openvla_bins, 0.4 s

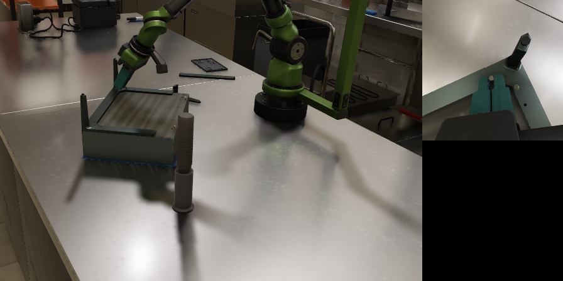R -265 -168 1412, -52 67 53, 33 -41 85, 6. Camera 604, 5 -89 -44

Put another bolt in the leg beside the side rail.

128 130 130 128 128 128 0
